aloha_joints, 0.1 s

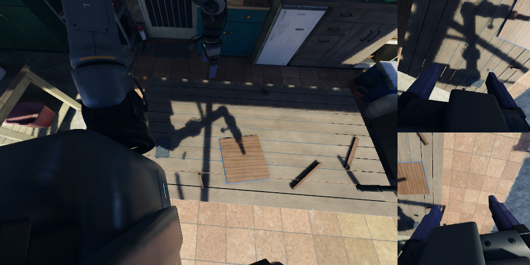R joints 141 32 -143 76 -84 45 116, 542 -374 630, 0 0 -100, 0 -100 0, 94. L joints -4 126 -14 112 -59 27 116, 358 533 477, 0 0 -100, 0 -100 0, 94. Torso joints 677. Base. Head 74 69. Camera 175 54 944, 10 35 -93, 96 -27 0
[-0.066, 2.206, -0.244, 1.954, -1.027, 0.470, 2.029, 1.00, 2.468, 0.557, -2.494, 1.327, -1.459, 0.781, 2.029, 1.00, 0.677, 0.000, 0.000, 0.000, 1.297, 1.200]

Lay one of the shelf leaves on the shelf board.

[-0.068, 2.207, -0.242, 1.954, -1.028, 0.470, 2.029, 1.00, 2.469, 0.559, -2.493, 1.329, -1.458, 0.780, 2.030, 1.00, 0.677, 0.010, -0.016, 0.116, 1.298, 1.200]
